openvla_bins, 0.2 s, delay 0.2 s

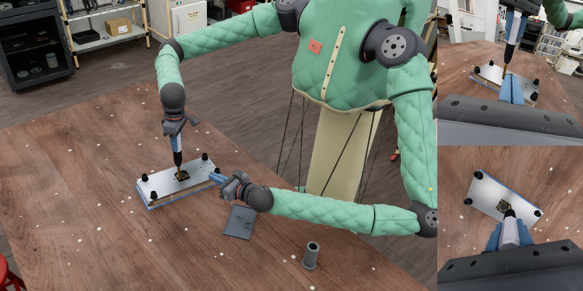R -152 -1 1359, -1 79 61, -28 59 -76, 29. L -20 109 1321, -76 -30 58, 65 -47 60, 2. Base. Camera 1061, 0 -78 -62

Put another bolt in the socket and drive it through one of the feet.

128 128 128 128 128 128 44 128 128 128 128 128 128 0 128 128 128
